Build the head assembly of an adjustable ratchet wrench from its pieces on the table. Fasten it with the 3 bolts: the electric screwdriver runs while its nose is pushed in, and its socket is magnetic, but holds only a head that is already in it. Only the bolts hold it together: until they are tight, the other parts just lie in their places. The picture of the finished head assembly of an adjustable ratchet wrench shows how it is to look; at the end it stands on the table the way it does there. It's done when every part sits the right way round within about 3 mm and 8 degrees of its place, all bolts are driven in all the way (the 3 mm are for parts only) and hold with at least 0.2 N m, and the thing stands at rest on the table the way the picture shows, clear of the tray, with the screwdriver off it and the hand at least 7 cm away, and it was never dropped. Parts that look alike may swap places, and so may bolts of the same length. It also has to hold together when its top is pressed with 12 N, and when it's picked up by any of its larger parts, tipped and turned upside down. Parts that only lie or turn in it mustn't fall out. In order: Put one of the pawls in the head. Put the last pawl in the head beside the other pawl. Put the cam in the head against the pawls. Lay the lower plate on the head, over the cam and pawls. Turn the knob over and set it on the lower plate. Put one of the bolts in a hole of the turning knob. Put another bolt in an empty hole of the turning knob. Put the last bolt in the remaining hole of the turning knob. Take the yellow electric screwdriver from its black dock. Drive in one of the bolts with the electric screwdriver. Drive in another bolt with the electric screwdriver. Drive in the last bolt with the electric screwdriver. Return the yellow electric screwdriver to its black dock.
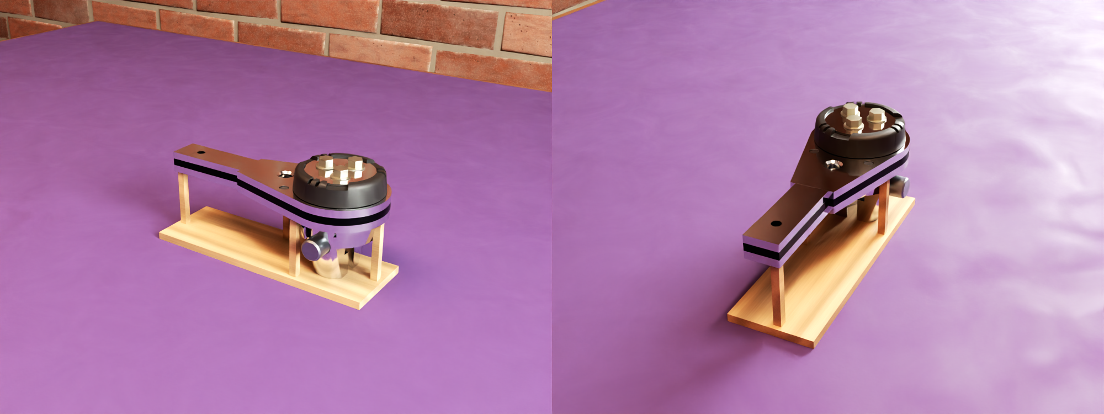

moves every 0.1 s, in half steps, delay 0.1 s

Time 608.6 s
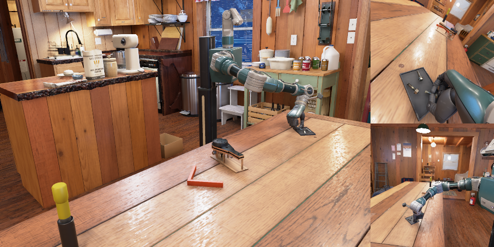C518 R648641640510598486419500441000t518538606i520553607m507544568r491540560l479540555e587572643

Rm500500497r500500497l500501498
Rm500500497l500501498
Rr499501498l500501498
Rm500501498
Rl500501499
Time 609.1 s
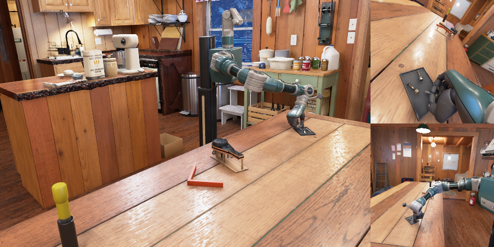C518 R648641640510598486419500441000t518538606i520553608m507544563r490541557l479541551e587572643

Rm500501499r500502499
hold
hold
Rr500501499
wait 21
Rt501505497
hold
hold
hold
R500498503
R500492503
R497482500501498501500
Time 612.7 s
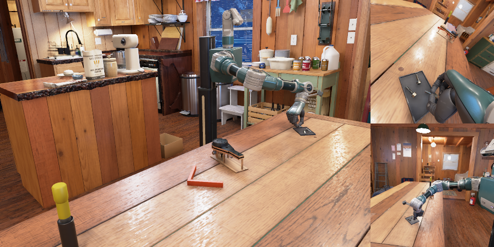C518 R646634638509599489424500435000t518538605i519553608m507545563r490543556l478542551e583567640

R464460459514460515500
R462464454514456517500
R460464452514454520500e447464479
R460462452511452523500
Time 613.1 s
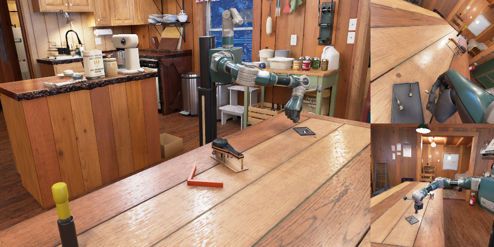C518 R638626629499600501447500415000t518538605i519553608m507545563r490543556l478542551e571560634

R460460449508454523500
R459462451507454521500
R457466452505452523500
R456466456504452524500
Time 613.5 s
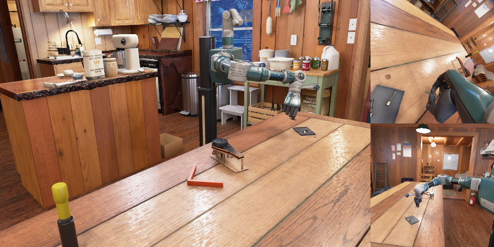C518 R628618618481598504479500402000t518538605i519553608m507545563r490543556l478542551e559555632

R454464458501454524500e448478494
R456464459498452524500
R457464458495452524500
R456466456495452524500
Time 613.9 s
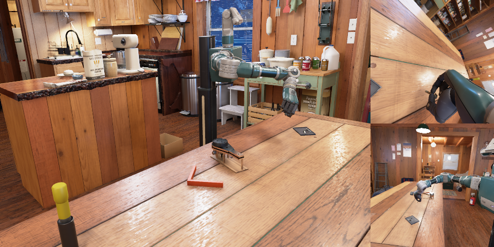C518 R618610608464593494515500401000t518538605i519553608m507545563r490543556l478542551e548551631

R456464454492454524500
R456464454490454521500
R457464455490452521500
R457464455487452521500t501504498
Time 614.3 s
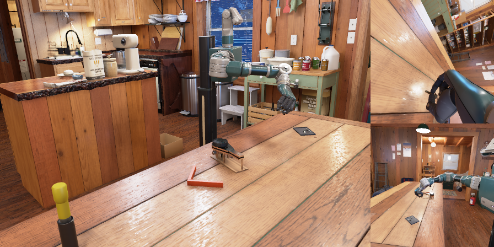C518 R608602596454585475548500412000t518538605i519553608m507545563r490543556l478542551e534550632

R459466456484454518500
R461470462485460514500
R467474468487468512500t501505498i501495498
R477480478491476508500
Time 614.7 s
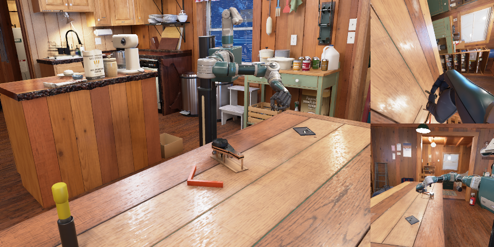C518 R600595586455576452573499432000t519538606i519553608m507545563r490543556l478542551e520551636

R485488490494484506500
R493494498t500506497
R499496501
hold
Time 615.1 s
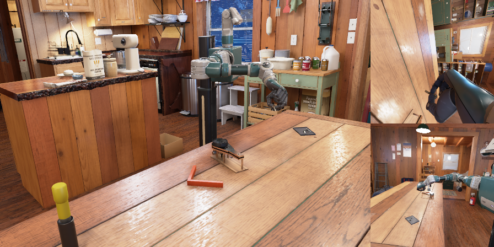C518 R597593583458572445579500439000t518538606i519553608m507545563r490543556l478542551e517552637

hold
Ri501495497
hold
B500498498
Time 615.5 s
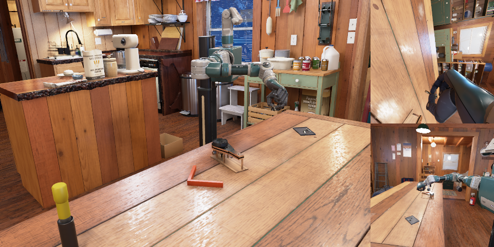C518 R597593583458572445579500439000t518538606i519553608m507545563r490543556l478542551e517552637

B502492489
B505482475
B508472461
B509464451
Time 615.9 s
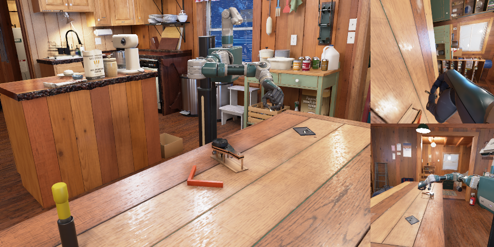C518 R584593574454572448575500434000t518538606i519553608m507545563r490543556l478542551e507552633

B510459446
B510458444
B510461446
B509466453
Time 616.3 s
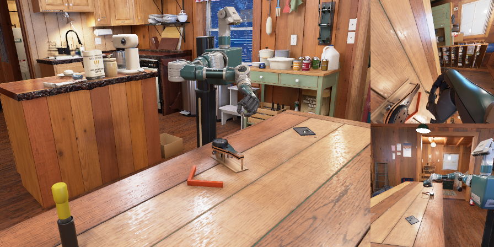C518 R548593554446572456563500422000t518538606i519553608m507545563r490543556l478542551e482552625

B507474464
B504484478
hold
hold
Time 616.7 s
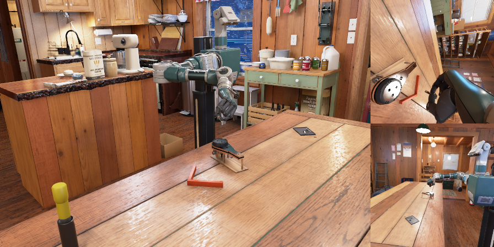C518 R531593547443572461557500418000t518538606i519553608m507545563r490543556l478542551e470552623

hold
hold
hold
hold
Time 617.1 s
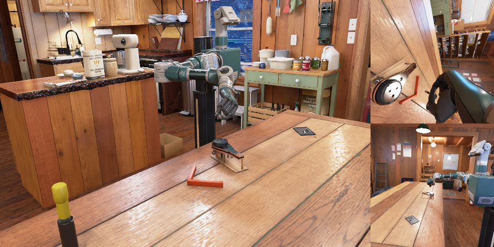C518 R532593548443572460557500418000t518538606i519553608m507545563r490543556l478542551e471552623

hold
hold
hold
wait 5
R500504503
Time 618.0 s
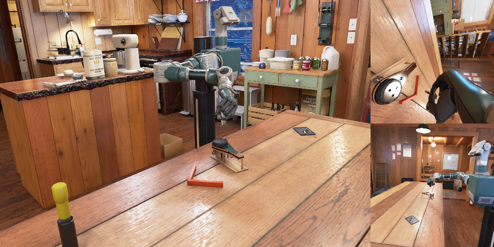C518 R532593548443572460557500418000t518538606i519553608m507545563r490543556l478542551e471552623

R499512501
R497528500
R499546499
R500560500
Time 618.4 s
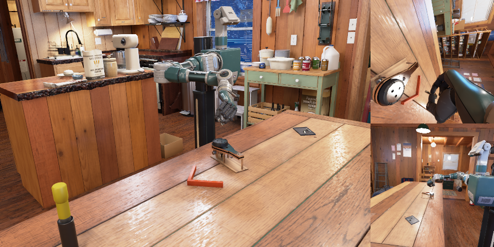C518 R532599547443572460557500418000t518538606i519553608m507545563r490543556l478542551e471553623

R499566501
R498556504
R498538504
R500518503
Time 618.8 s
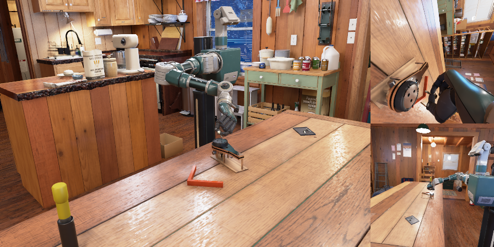C518 R531611547443572460557500418000t518538606i519553608m507545563r490543556l478542551e473554622

Rt501505498
hold
hold
hold
